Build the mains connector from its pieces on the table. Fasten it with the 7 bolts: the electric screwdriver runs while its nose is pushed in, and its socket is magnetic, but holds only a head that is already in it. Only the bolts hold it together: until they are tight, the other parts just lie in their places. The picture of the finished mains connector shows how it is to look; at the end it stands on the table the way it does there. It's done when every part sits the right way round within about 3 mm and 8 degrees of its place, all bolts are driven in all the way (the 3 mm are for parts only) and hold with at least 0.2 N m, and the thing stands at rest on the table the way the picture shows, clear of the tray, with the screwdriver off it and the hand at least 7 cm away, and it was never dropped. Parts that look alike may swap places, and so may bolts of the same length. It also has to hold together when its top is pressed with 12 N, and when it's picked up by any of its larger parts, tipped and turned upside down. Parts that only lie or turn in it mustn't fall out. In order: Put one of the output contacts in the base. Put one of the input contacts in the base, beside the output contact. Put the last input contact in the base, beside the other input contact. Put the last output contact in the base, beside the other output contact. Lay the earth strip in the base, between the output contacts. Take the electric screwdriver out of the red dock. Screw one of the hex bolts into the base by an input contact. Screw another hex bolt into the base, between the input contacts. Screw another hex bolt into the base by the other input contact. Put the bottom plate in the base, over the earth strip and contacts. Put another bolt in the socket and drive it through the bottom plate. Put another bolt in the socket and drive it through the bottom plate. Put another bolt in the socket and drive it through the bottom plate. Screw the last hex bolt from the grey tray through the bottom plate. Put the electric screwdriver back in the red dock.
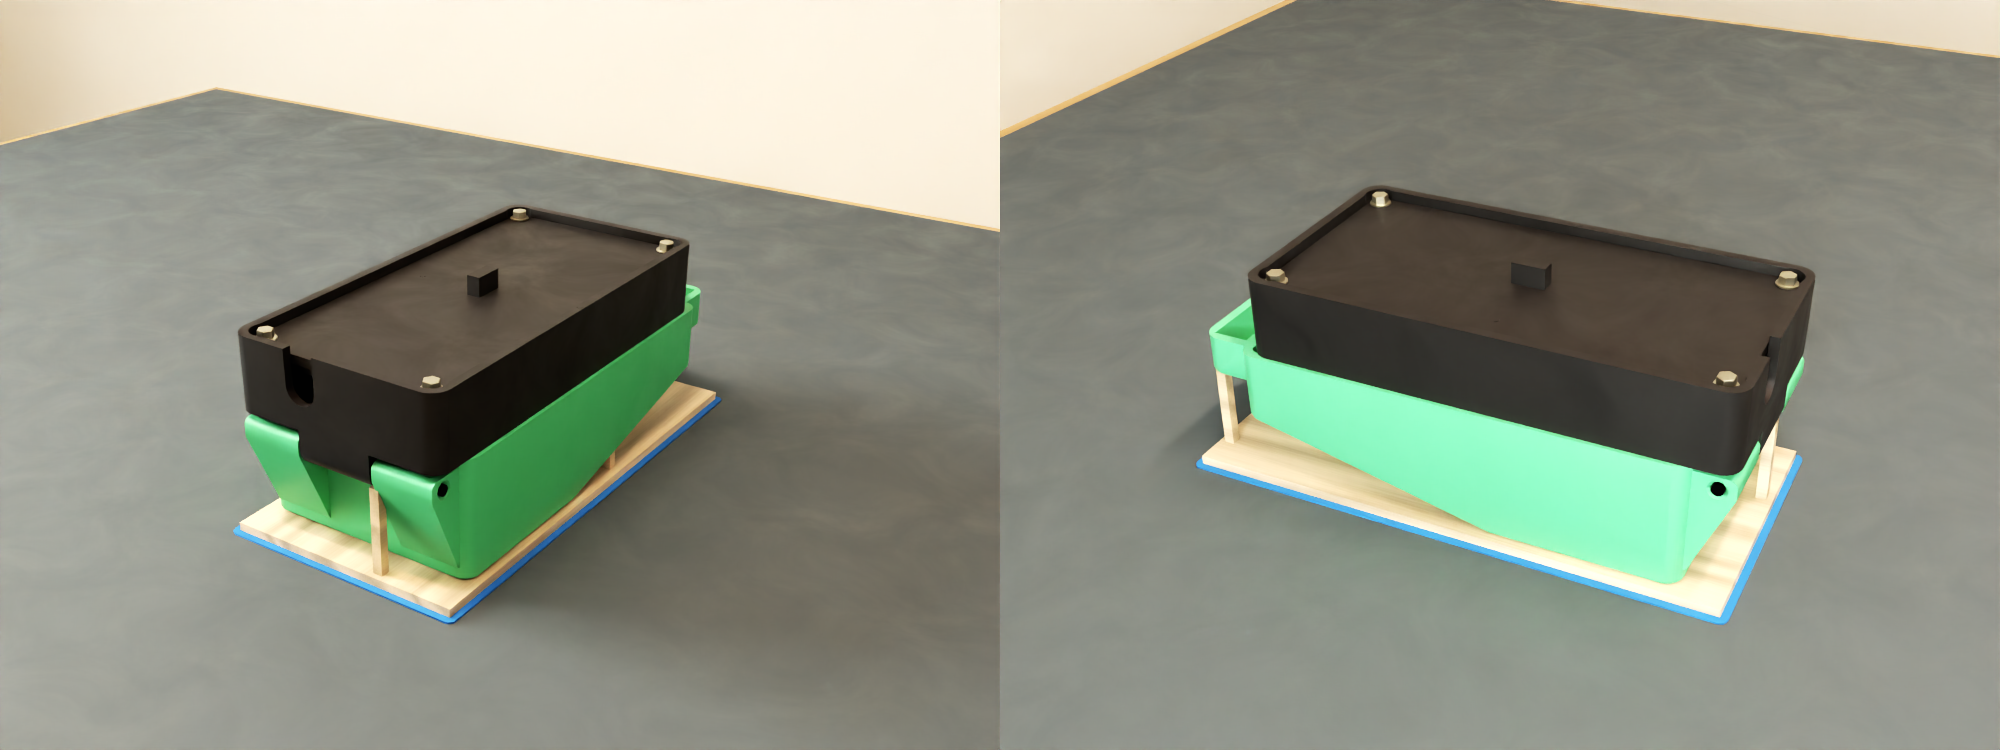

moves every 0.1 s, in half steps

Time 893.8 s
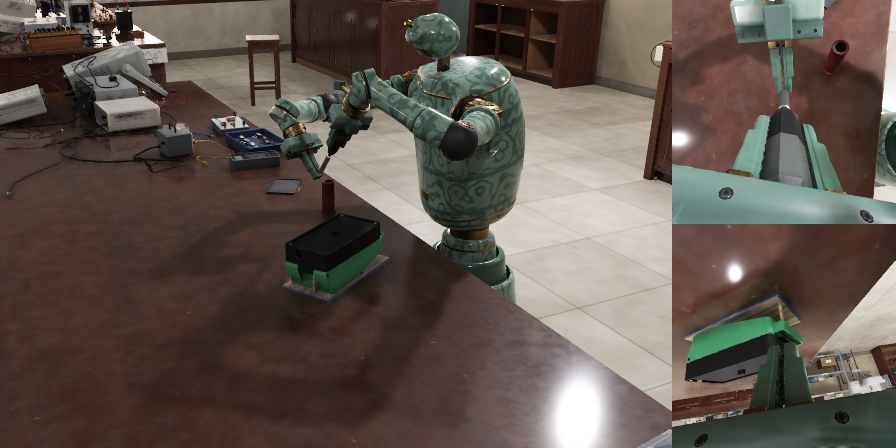C523 R483677751542572445580500560004e488648843 L496650734465584542591520536029e569627666

L501500498474556529500
R502496501 L503500502498506503500
L505500503518454476500e505484499
L504498505528432463500
R500496500498500499500 L500498504526442467500
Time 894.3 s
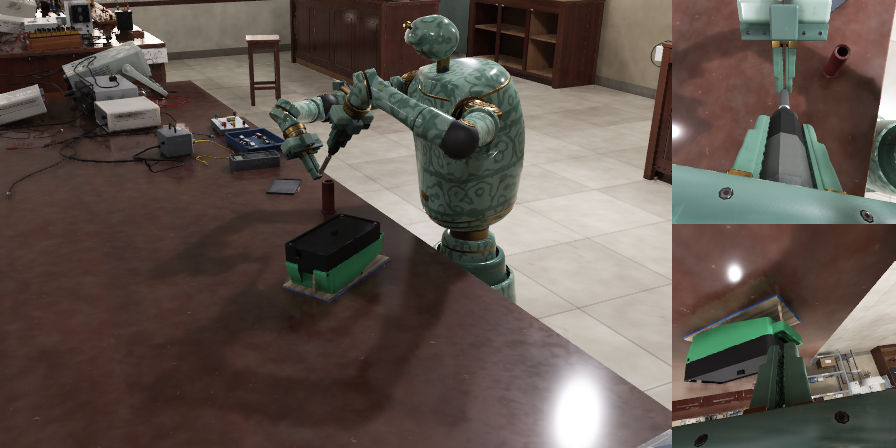C523 R483677751542572445580500560004e488648843 L496650735465584541584509554029e570626666

L499498502503494495500
L500500500480546523500
L501500498471566534500
L500500500473560531500
L502500501485534519500
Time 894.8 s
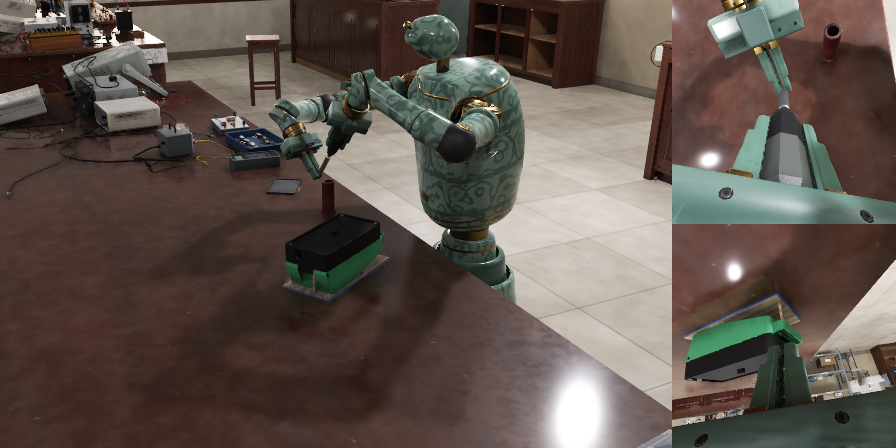C523 R483677751542572444580500560004e488648843 L495651734464584541593532516029e568629667

L502498501494510506500
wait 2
L502498501500500500500
hold
L503498499
hold
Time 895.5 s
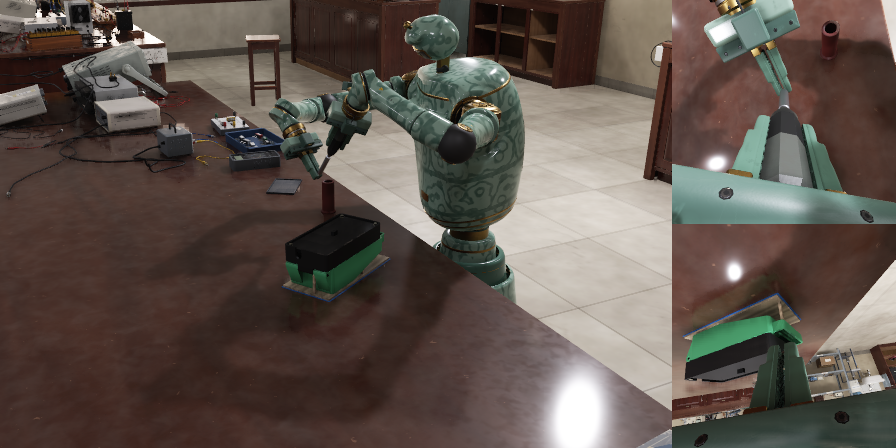C523 R483677751542572444580500560004e488648843 L495651734464583541593533515029e568629667

hold
R502500501500500500514
R502500501500500500512 L502498501
hold
hold
